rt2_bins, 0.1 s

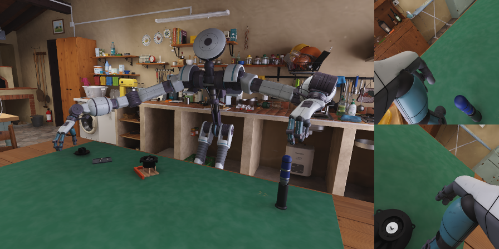R 824 -708 69, 0 -1 -100, 98 17 0, 108, tips 22 -4 153, 34 125 155, 9 125 154. L 753 657 302, 0 0 -100, -94 34 -1, 36, tips 22 -19 142, 23 -97 143, 9 -54 93. Base. Camera 1669 665 531, -86 -46 -21, -48 88 2

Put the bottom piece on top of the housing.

0 124 132 129 128 128 128 63 128 131 128 128 125 128 128 125 128 128 128 128 128 128 128 177 128 128 128 128 128 128 128 128 128 128 128 128
